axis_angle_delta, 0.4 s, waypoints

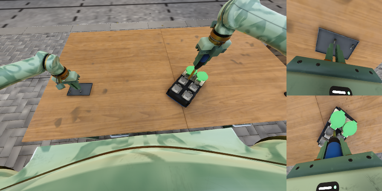R 484 -327 204, 3 0 -100, 0 -100 0, 36. L 500 381 45, 0 -1 -100, -2 100 -1, 9. Base. Camera 142 -6 561, 45 -4 -89, -9 -100 0

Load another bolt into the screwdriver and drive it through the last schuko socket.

right position: 0.0 0.0 -0.7; rotation: -0.87 0.50 0.01 0.1; gripper: 2.6
left position: 0.0 0.0 0.0; gripper: 1.0
base: 0.0 0.0 0.0
